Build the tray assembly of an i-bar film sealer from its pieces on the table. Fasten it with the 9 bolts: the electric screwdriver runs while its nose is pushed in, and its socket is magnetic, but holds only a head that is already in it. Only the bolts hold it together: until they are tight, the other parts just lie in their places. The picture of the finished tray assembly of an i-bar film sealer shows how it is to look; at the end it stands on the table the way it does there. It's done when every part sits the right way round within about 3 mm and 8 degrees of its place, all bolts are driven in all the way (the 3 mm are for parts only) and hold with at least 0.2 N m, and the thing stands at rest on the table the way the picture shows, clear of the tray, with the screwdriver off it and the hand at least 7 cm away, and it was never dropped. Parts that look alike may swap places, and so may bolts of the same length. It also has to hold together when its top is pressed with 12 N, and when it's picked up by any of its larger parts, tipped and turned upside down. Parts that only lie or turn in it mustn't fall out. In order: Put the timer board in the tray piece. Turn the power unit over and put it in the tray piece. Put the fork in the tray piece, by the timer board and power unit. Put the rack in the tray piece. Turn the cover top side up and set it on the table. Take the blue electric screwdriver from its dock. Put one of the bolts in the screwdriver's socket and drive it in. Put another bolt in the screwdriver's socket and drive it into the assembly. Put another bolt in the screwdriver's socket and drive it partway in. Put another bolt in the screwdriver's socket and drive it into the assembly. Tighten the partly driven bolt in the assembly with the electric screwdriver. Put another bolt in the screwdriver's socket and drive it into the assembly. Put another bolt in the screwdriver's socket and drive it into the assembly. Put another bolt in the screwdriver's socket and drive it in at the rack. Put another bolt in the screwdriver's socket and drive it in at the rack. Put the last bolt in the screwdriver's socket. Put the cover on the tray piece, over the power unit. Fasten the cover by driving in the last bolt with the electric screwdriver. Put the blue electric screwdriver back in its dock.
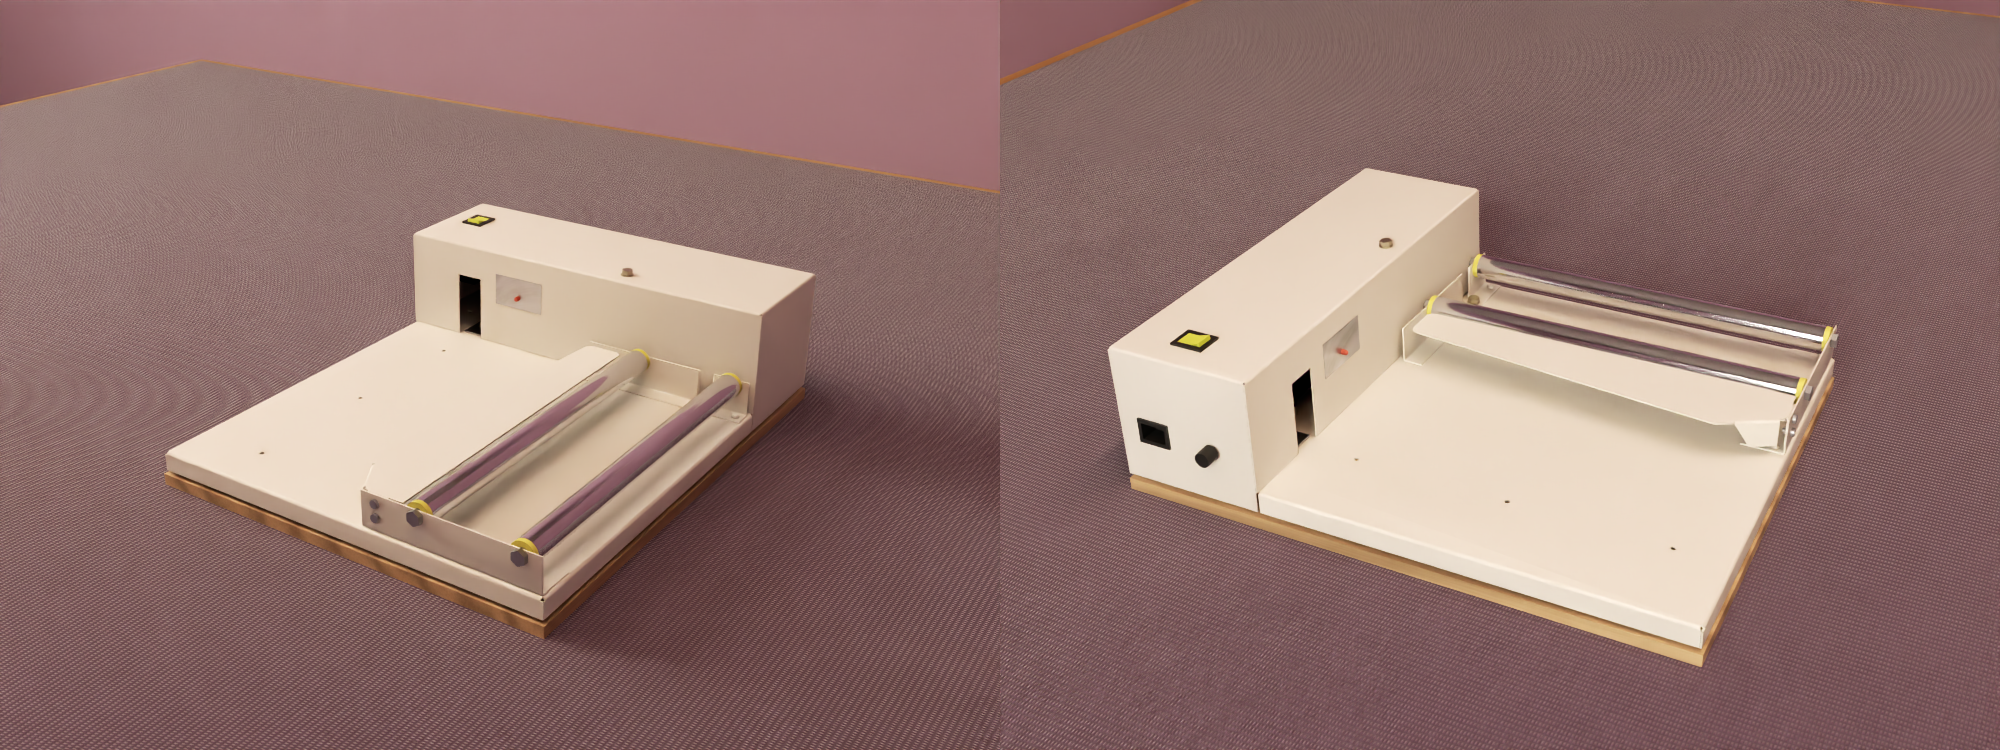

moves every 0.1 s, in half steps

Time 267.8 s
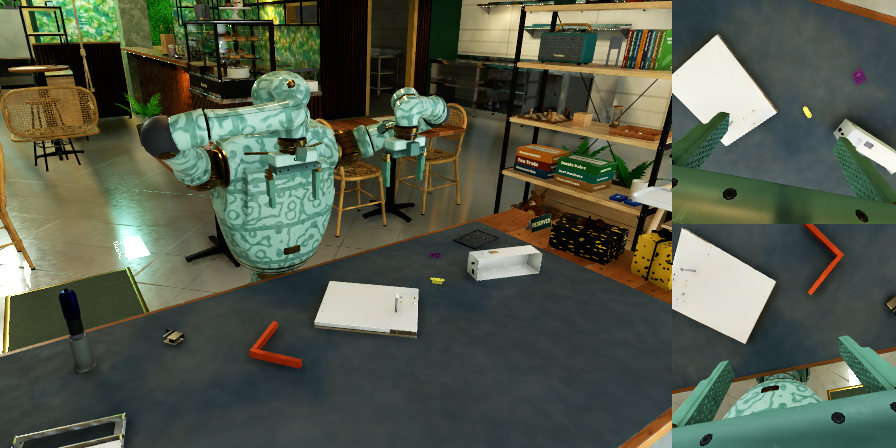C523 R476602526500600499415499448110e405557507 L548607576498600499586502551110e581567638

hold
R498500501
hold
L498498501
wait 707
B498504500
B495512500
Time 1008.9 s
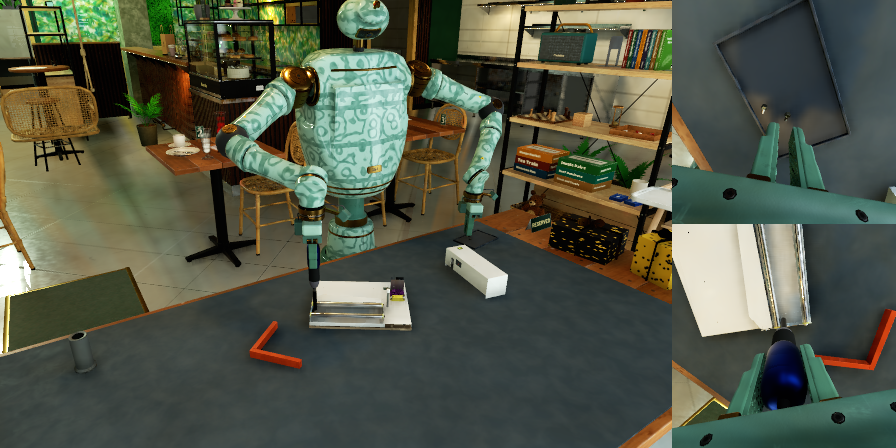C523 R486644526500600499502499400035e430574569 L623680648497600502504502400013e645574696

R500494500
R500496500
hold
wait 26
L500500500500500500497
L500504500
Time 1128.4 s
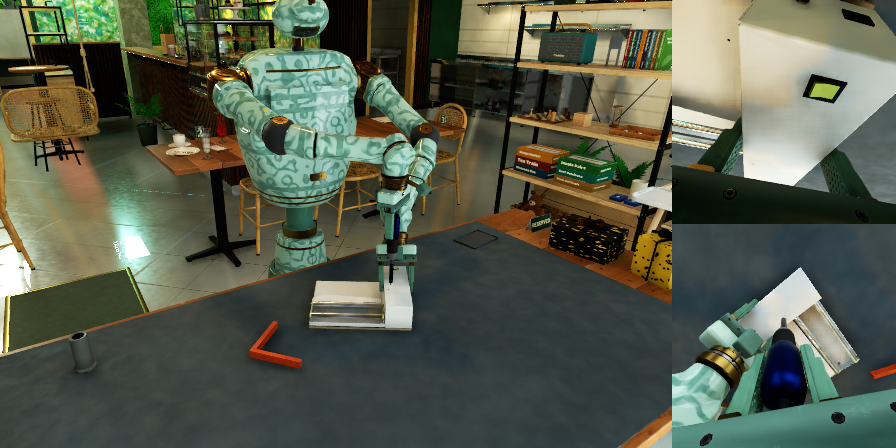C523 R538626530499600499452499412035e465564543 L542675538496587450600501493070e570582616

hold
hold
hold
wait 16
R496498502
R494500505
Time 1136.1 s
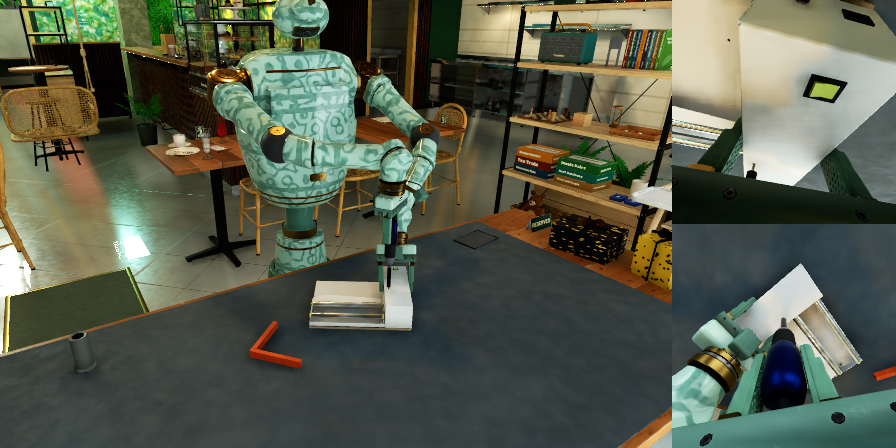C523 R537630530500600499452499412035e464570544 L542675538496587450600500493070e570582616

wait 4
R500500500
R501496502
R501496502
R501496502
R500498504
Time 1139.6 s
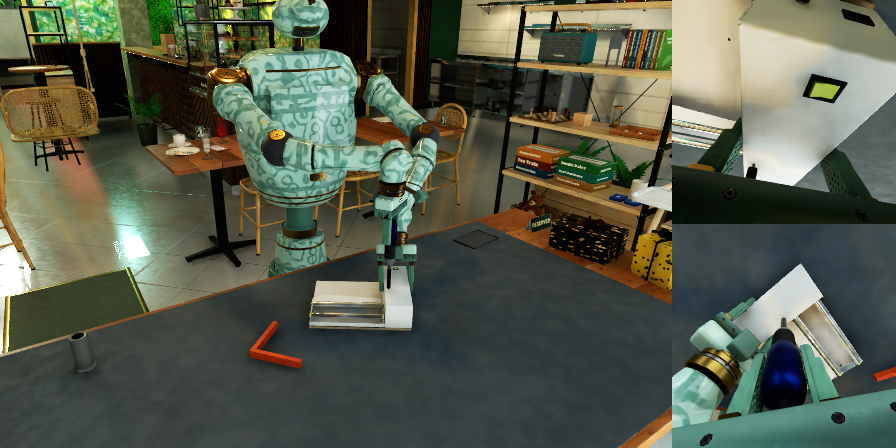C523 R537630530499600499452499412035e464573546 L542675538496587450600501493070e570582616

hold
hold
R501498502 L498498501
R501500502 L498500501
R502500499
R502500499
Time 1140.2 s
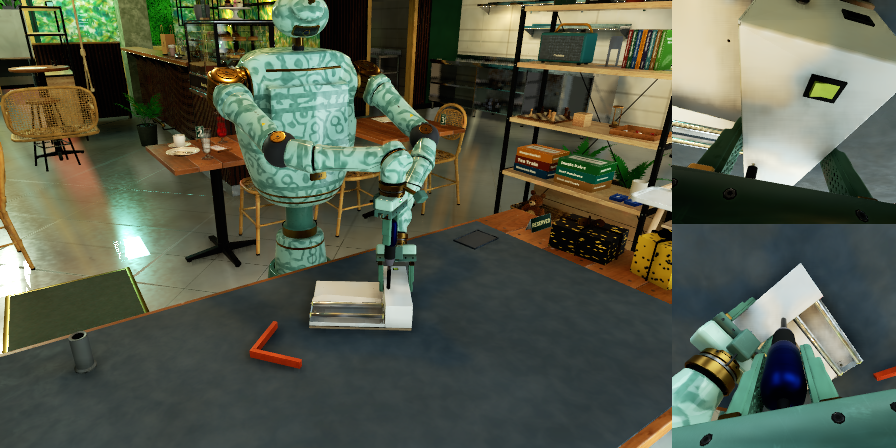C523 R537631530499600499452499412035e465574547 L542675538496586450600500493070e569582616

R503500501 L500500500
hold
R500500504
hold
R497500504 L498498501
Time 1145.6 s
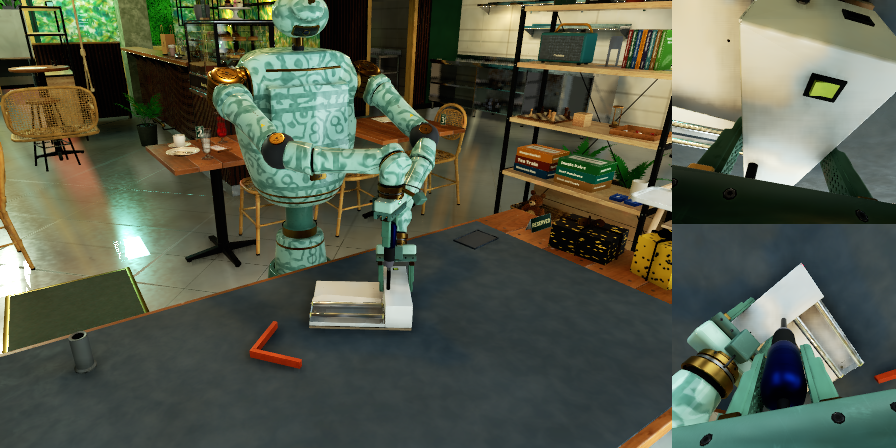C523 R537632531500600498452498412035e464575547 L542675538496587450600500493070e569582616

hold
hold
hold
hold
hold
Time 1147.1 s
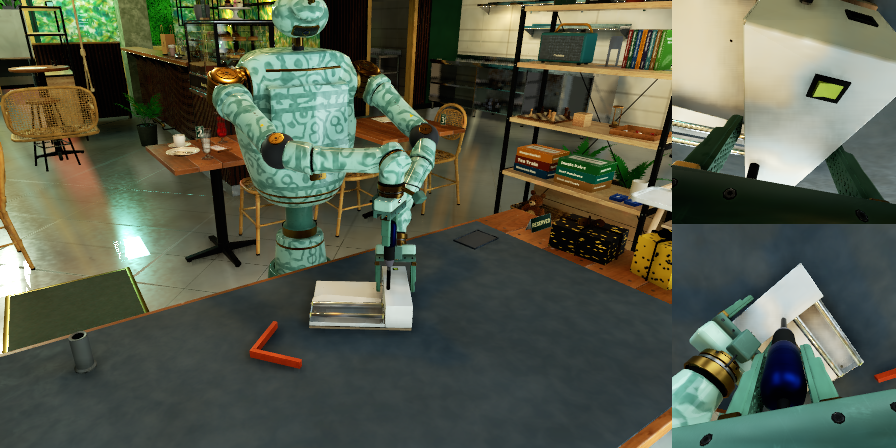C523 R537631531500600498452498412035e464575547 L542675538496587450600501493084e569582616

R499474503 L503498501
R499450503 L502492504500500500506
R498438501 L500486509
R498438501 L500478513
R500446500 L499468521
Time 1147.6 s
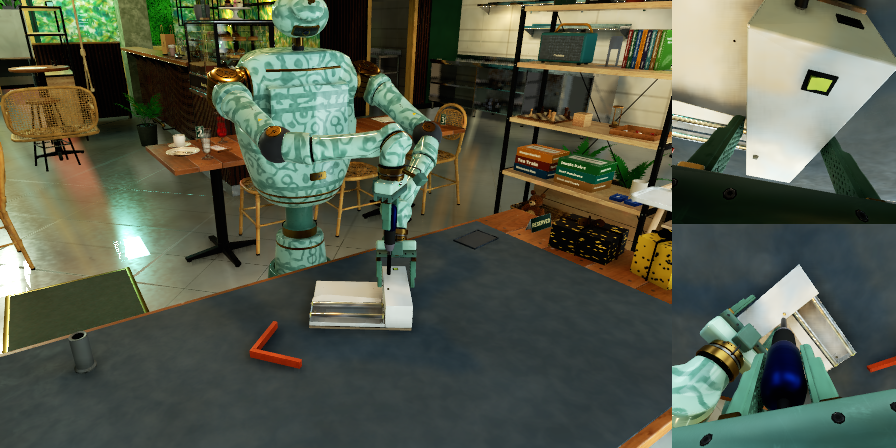C523 R536620531500600499452499412035e463570544 L542672539496587450600501494080e572581617

R500460500 L496454529
R498476501 L493444537
R498488501 L489438543
L485442543e535470521
L482448537
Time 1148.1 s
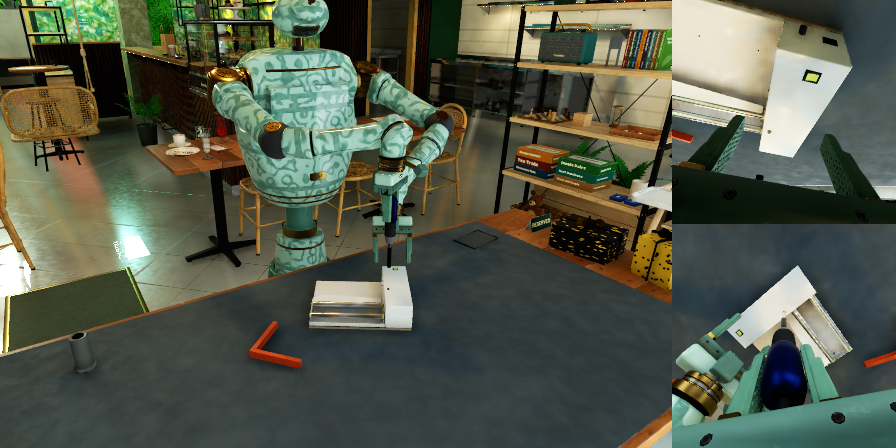C523 R536615531500600499452499412035e463567543 L539657550496586450600501493080e582574624

L483458530
L486470522
L491482513
hold
hold
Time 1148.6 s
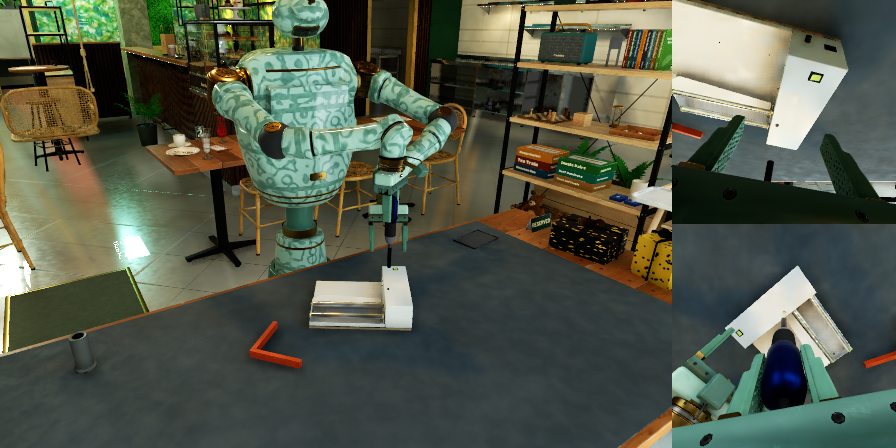C523 R536615531500600499452499412035e463567543 L537651554496587450600501494080e585571626

hold
hold
hold
hold
hold
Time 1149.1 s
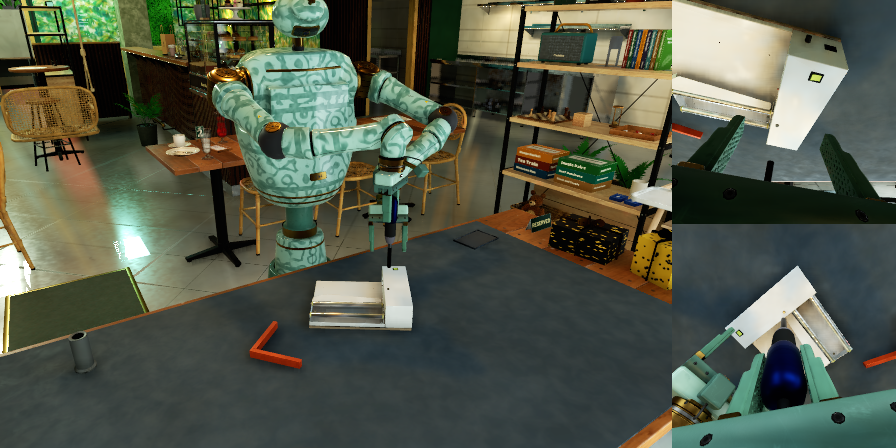C523 R536615531500600499452499412035e463567543 L537651554496587450600501494080e585571626

hold
hold
hold
hold
hold
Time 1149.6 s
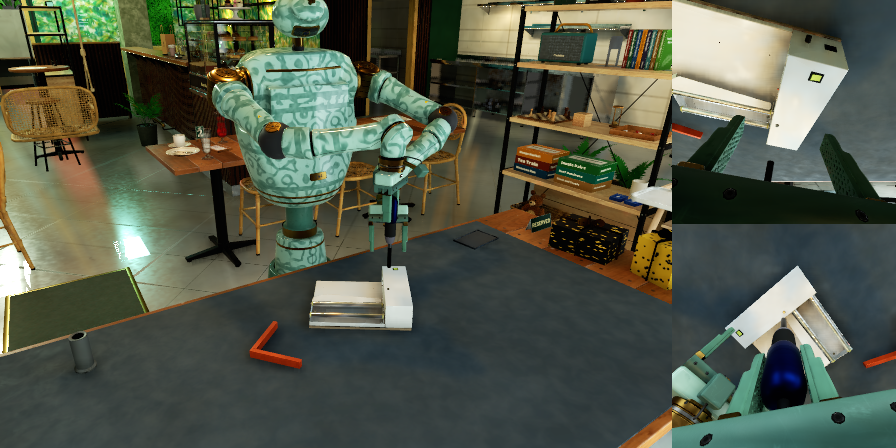C523 R536615531500600499452499412035e463567543 L537651554496587450600501493080e585571626

hold
hold
hold
hold
hold
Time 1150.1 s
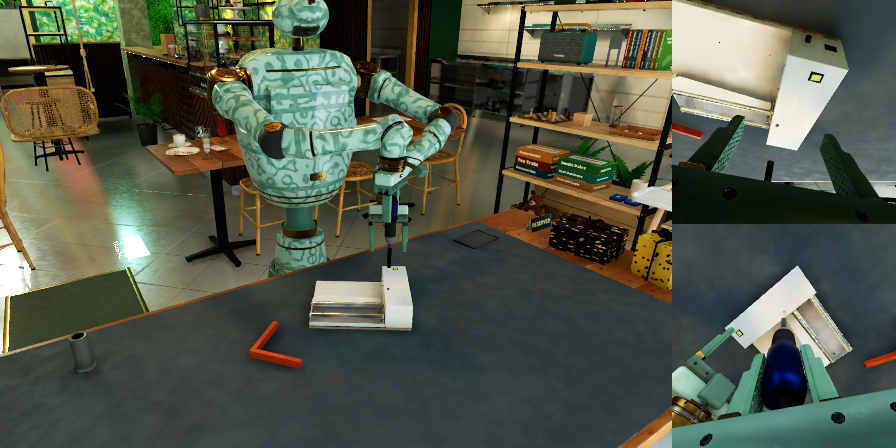C523 R536615531500600499452499412035e463567543 L537651554496587450600501493080e585571626

hold
hold
hold
hold
hold
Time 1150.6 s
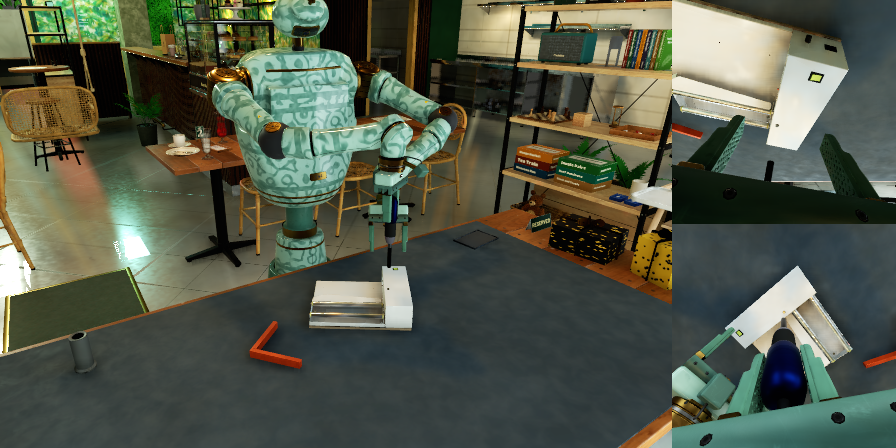C523 R536615531500600499452499412035e463567543 L537651554496587450600501493080e585571626

hold
hold
hold
hold
hold
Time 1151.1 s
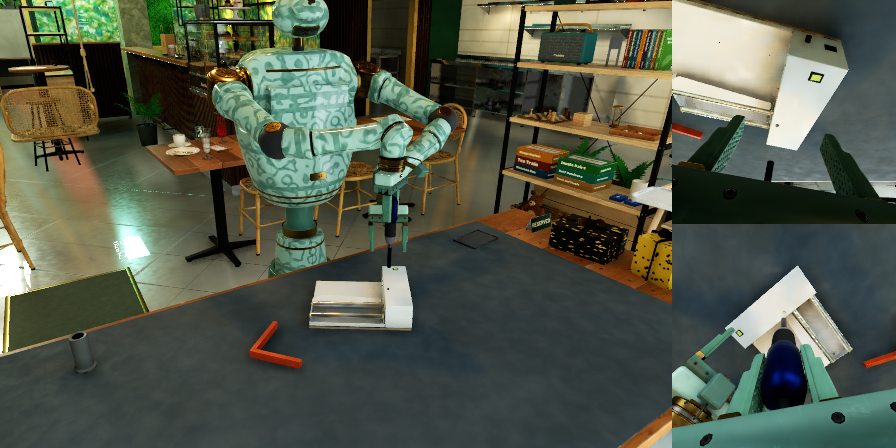C523 R536615531500600499452499412035e463567543 L537651554496587450600501493080e585571626

hold
hold
hold
hold
hold
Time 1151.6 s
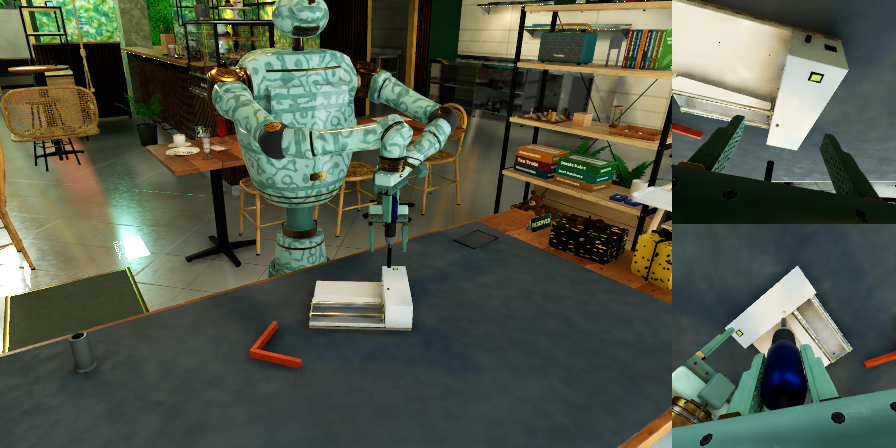C523 R536615531500600499452499412035e463567543 L537651554496587450600501493080e585571626

hold
hold
hold
hold
hold
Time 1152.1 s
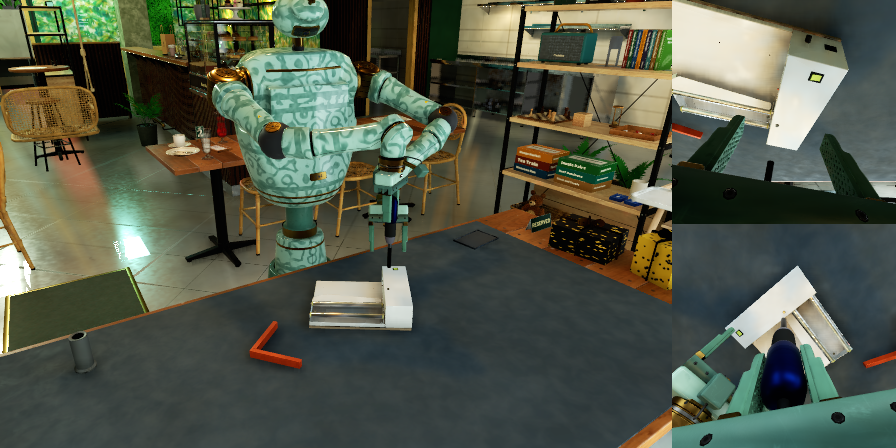C523 R536615531500600499452499412035e463567543 L537651554496587450600501493080e585571626

hold
hold
hold
hold
hold
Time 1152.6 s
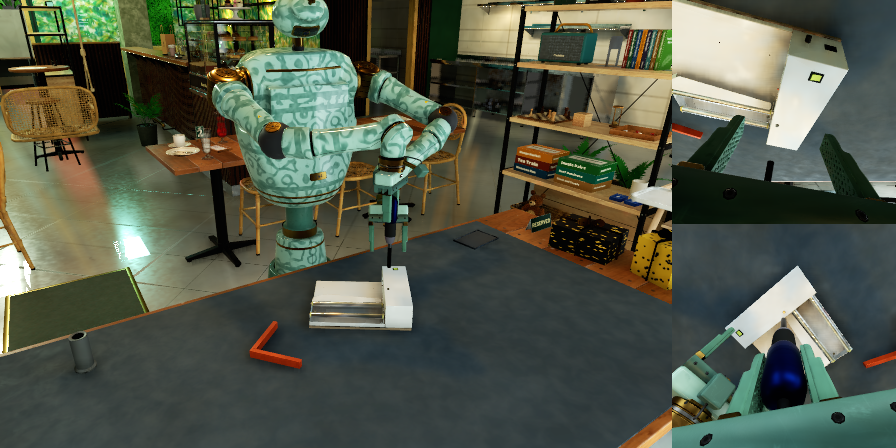C523 R536615531500600499452499412035e463567543 L537651554496587450600501493080e585571626

hold
hold
hold
hold
hold
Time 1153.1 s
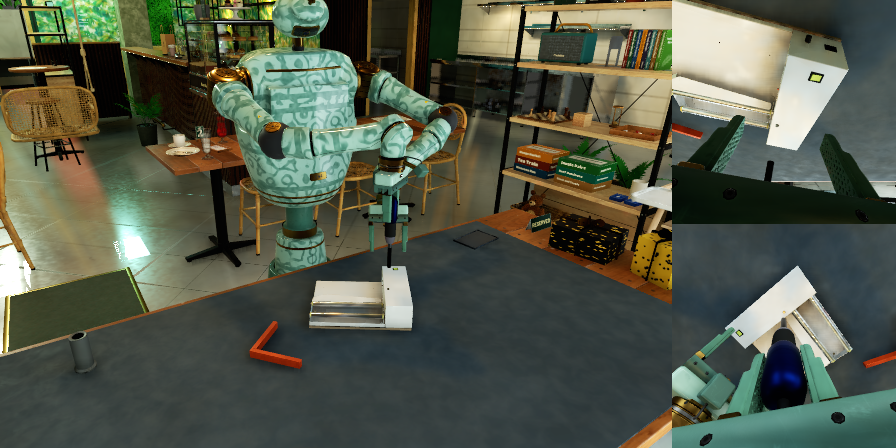C523 R536615531500600499452499412035e463567543 L537651554496587450600501493080e585571626

hold
hold
hold
hold
hold
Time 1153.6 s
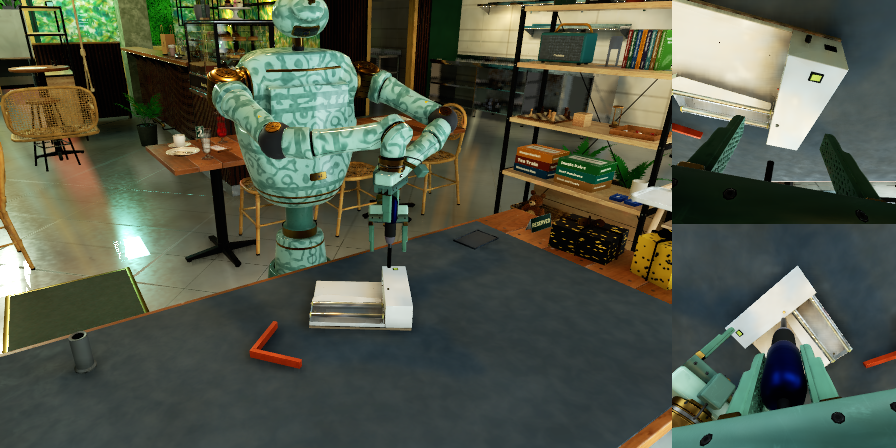C523 R536615531500600499452499412035e463567543 L537651554496587450600501493080e585571626

hold
hold
hold
hold
hold
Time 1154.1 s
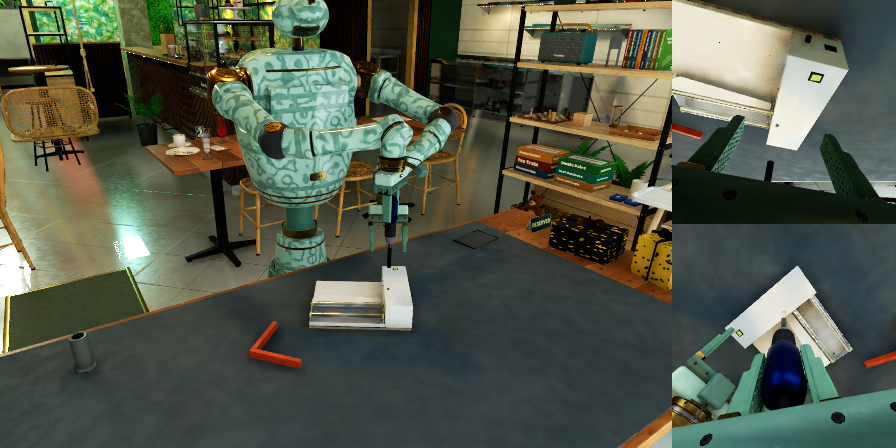C523 R536615531500600499452499412035e463567543 L537651554496587450600501493080e585571626

hold
hold
hold
hold
hold
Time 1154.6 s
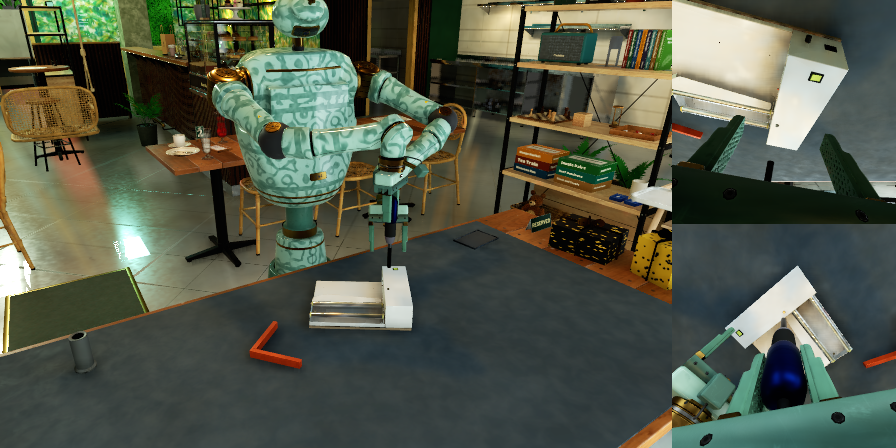C523 R536615531500600499452499412035e463567543 L537651554496587450600501493080e585571626

hold
hold
hold
hold
hold
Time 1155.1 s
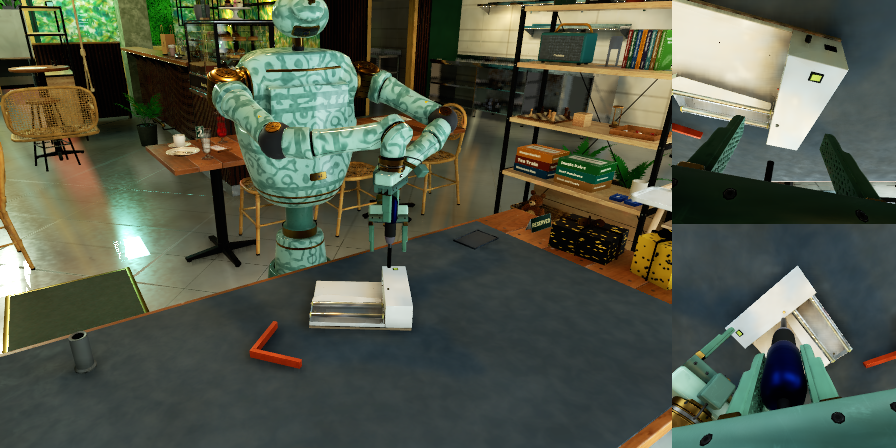C523 R536615531500600499452499412035e463567543 L537651554496587450600501493080e585571626

hold
hold
hold
hold
hold
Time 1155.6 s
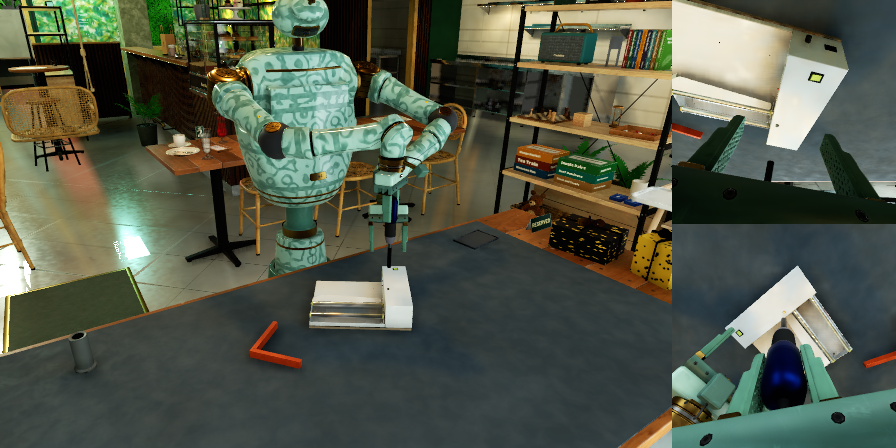C523 R536615531500600499452499412035e463567543 L537651554496587450600501493080e585571626

hold
hold
hold
hold
hold
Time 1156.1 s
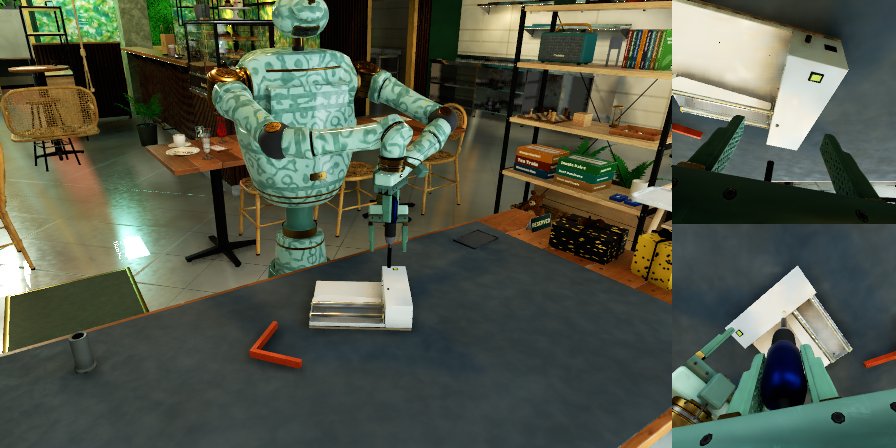C523 R536615531500600499452499412035e463567543 L537651554496587450600501493080e585571626

hold
hold
hold
hold
hold
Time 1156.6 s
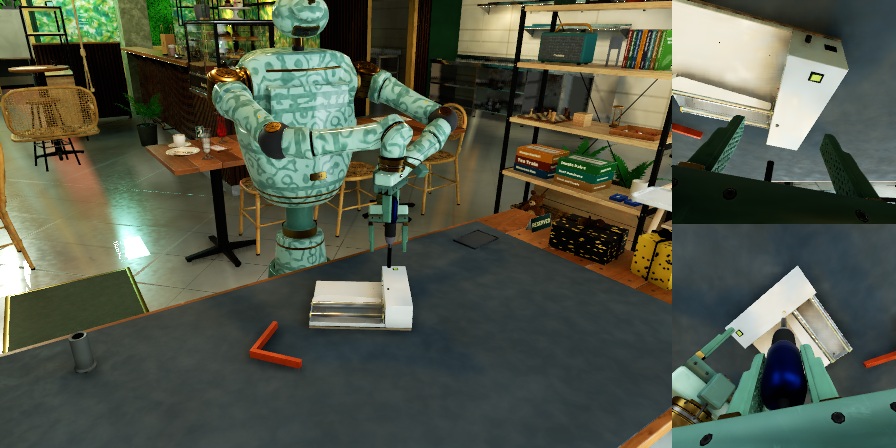C523 R536615531500600499452499412035e463567543 L537651554496587450600501493080e585571626

hold
hold
hold
hold
hold
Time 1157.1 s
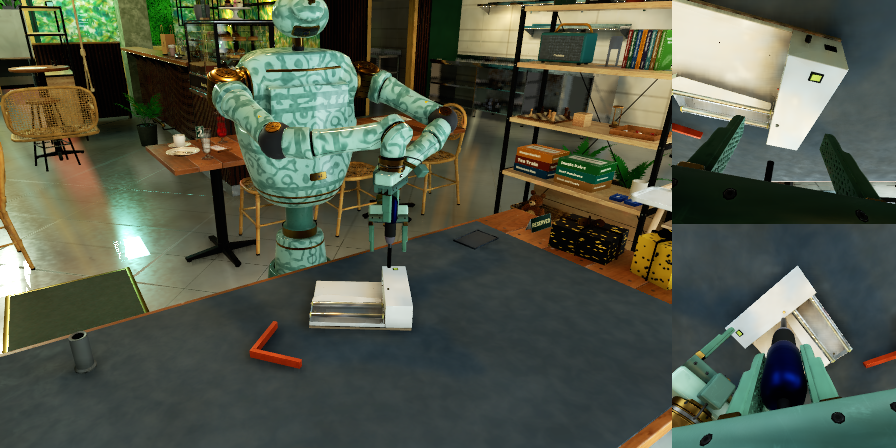C523 R536615531500600499452499412035e463567543 L537651554496587450600501493080e585571626

hold
hold
hold
hold
hold
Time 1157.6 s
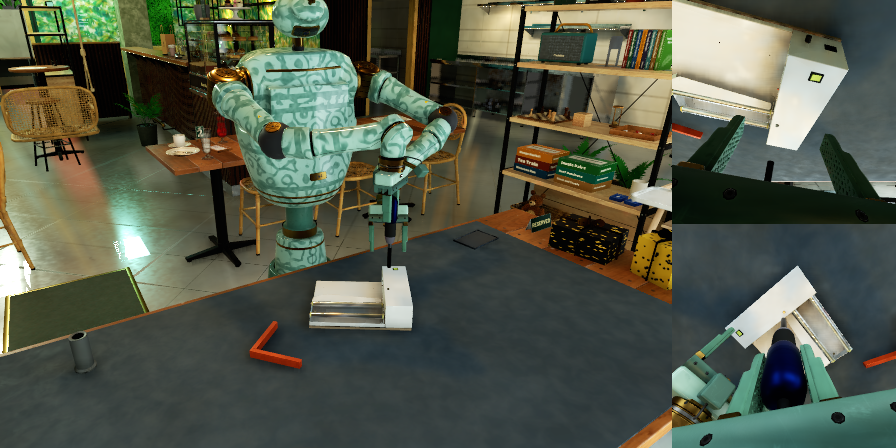C523 R536615531500600499452499412035e463567543 L537651554496587450600501493080e585571626

hold
hold
hold
hold
hold
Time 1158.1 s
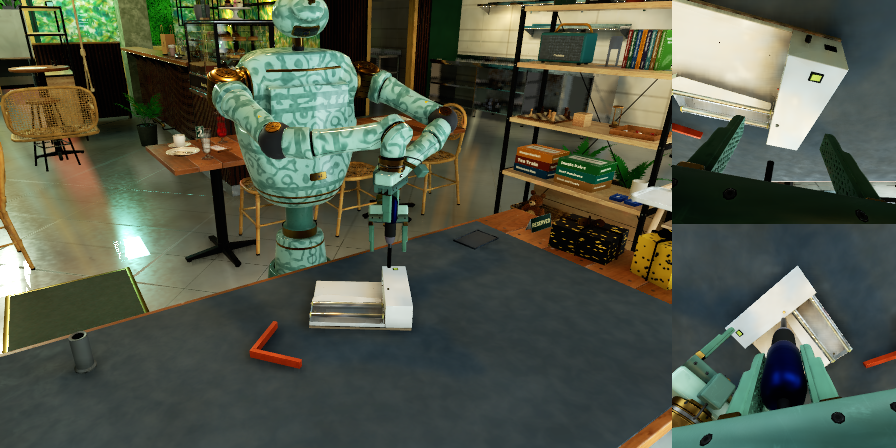C523 R536615531500600499452499412035e463567543 L537651554496587450600501493080e585571626

hold
hold
hold
hold
hold
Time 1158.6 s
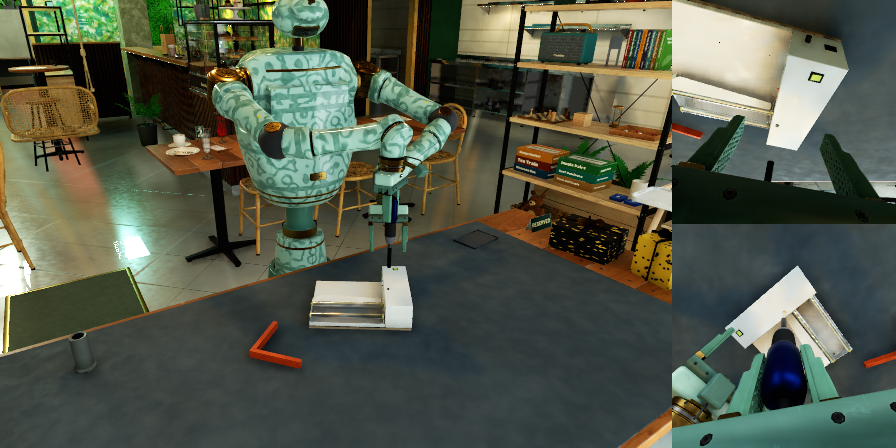C523 R536615531500600499452499412035e463567543 L537651554496587450600501493080e585571626

hold
hold
hold
hold
hold
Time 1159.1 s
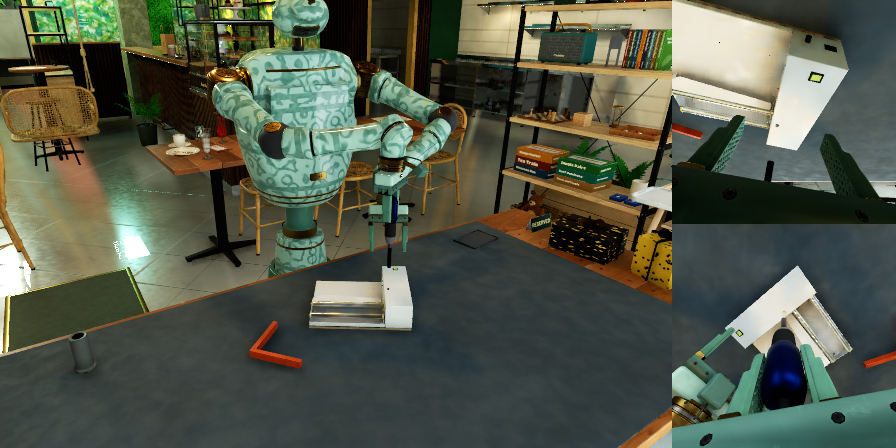C523 R536615531500600499452499412035e463567543 L537651554496587450600501493080e585571626

hold
hold
hold
hold
hold
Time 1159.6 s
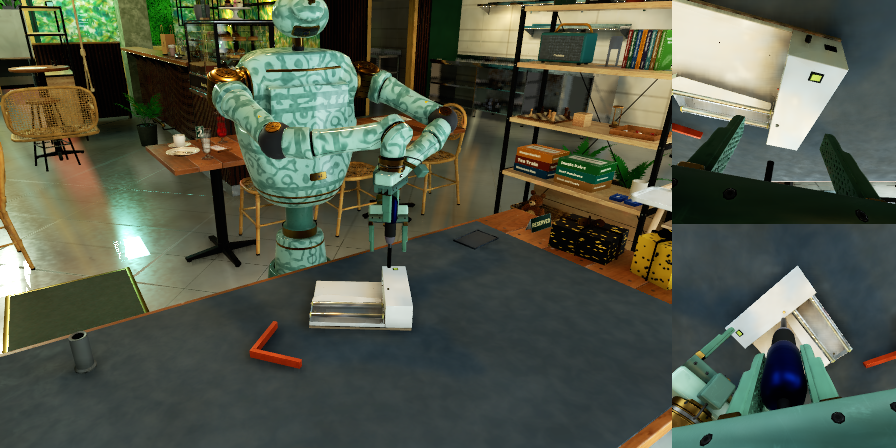C523 R536615531500600499452499412035e463567543 L537651554496587450600501493080e585571626

hold
hold
hold
hold
hold
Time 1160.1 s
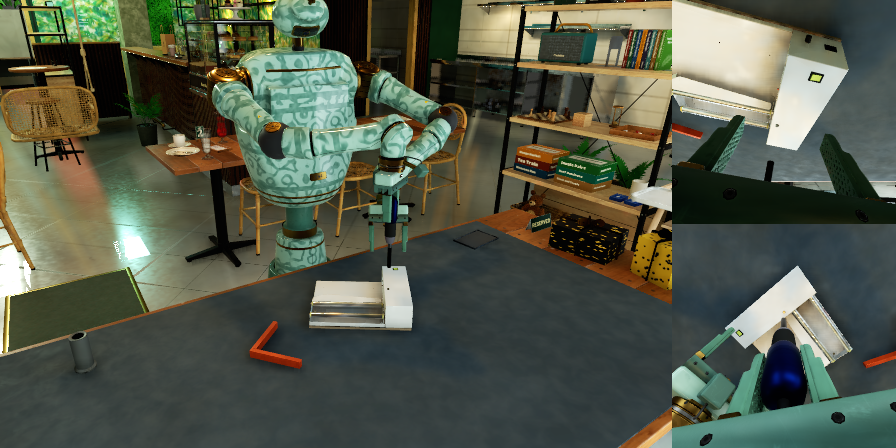C523 R536615531500600499452499412035e463567543 L537651554496587450600501493080e585571626

hold
hold
hold
hold
hold
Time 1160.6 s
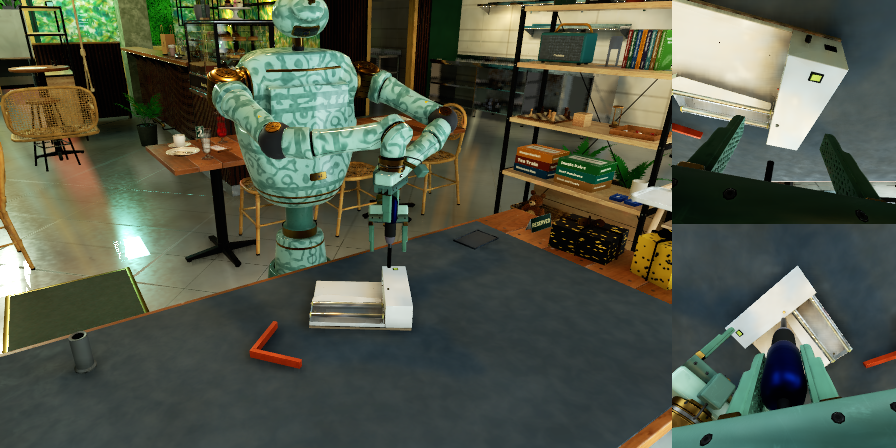C523 R536615531500600499452499412035e463567543 L537651554496587450600501493080e585571626

hold
hold
hold
hold
hold
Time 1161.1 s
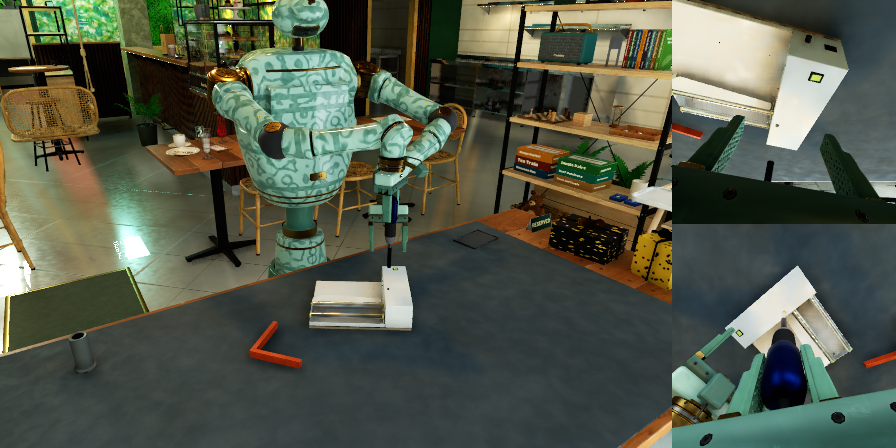C523 R536615531500600499452499412035e463567543 L537651554496587450600501493080e585571626

hold
hold
hold
hold
hold
